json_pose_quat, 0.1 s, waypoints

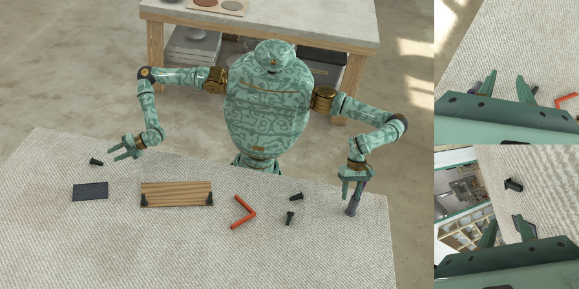R 402 -618 96, 35 -82 -45, -10 45 -89, 42. L 495 389 223, 32 9 -94, 32 -95 2, 42. Base. Camera 1770 53 1441, -75 -12 -65, -21 98 7
{"right": {"position": [0.402, -0.618, 0.096], "rotation": [0.125, -0.134, 0.841, -0.508], "gripper": 0.042}, "left": {"position": [0.495, 0.389, 0.223], "rotation": [0.018, -0.972, -0.164, -0.167], "gripper": 0.042}, "base": [0.000, 0.000, 0.000]}

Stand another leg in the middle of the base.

{"right": {"position": [0.389, -0.643, 0.100], "rotation": [0.192, 0.112, 0.843, -0.490]}, "left": {"rotation": [0.016, -0.972, -0.162, -0.168]}}
